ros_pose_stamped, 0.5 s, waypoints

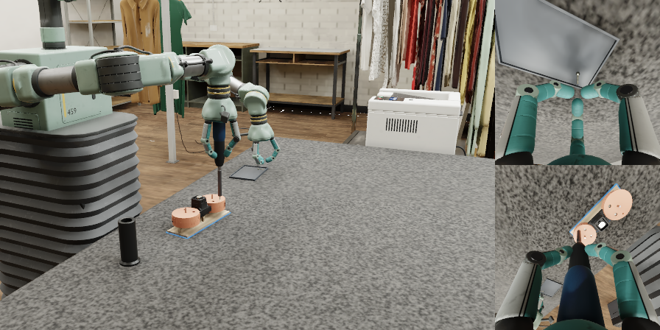R 518 59 195, 0 2 -100, -99 -10 0, 22, tips 0 -17 146, 19 11 146, -16 10 146. L 470 511 31, 11 5 -99, -81 58 -6, 13, tips 0 14 132, 13 -7 133, -12 -7 133. Base. Camera 1097 -1095 555, -38 88 -30, 92 40 0
right_pose: {position: {x: 0.5184, y: 0.0592, z: 0.1946}, orientation: {x: -0.743, y: 0.670, z: 0.005, w: 0.006}}
right_gripper: {position: 0.0222}
right_thumb: {thumb_x: 0.0000, thumb_y: -0.0166, thumb_z: 0.1463}
right_index: {index_x: 0.0186, index_y: 0.0108, index_z: 0.1465}
right_middle: {middle_x: -0.0164, middle_y: 0.0099, middle_z: 0.1457}
left_pose: {position: {x: 0.4696, y: 0.5106, z: 0.0307}, orientation: {x: -0.458, y: 0.887, z: -0.005, w: 0.061}}
left_gripper: {position: 0.0128}
left_thumb: {thumb_x: 0.0000, thumb_y: 0.0144, thumb_z: 0.1323}
left_index: {index_x: 0.0126, index_y: -0.0071, index_z: 0.1326}
left_middle: {middle_x: -0.0125, middle_y: -0.0072, middle_z: 0.1326}
base: {forward: 0.0000, left: 0.0000, turn_left: 0.000}

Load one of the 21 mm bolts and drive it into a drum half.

right_pose: {position: {x: 0.5160, y: 0.0634, z: 0.1886}, orientation: {x: -0.742, y: 0.670, z: -0.011, w: 0.003}}
right_gripper: {position: 0.0074}
right_thumb: {thumb_x: 0.0030, thumb_y: 0.0044, thumb_z: 0.1343}
right_index: {index_x: -0.0153, index_y: -0.0074, index_z: 0.1225}
right_middle: {middle_x: 0.0135, middle_y: -0.0041, middle_z: 0.1237}
left_pose: {position: {x: 0.4694, y: 0.5107, z: 0.0307}, orientation: {x: -0.457, y: 0.887, z: -0.005, w: 0.061}}
left_gripper: {position: 0.0132}
left_thumb: {thumb_x: 0.0000, thumb_y: 0.0141, thumb_z: 0.1324}
left_index: {index_x: 0.0125, index_y: -0.0068, index_z: 0.1326}
left_middle: {middle_x: -0.0125, middle_y: -0.0071, middle_z: 0.1321}
base: {forward: 0.0001, left: 0.0001, turn_left: 0.000}
